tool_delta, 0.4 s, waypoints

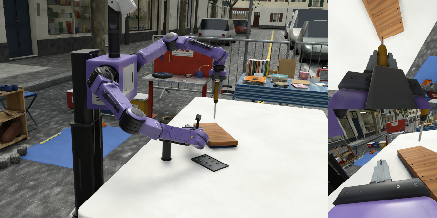R 142 544 1550, -17 7 98, 99 0 17, 2. L 318 400 1794, 0 100 0, -93 -1 37, 29. Base. Camera 1392, 1 28 96, 100 -3 0

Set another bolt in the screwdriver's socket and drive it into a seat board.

R500500500500500501498 L500500502501500499471 B500500500
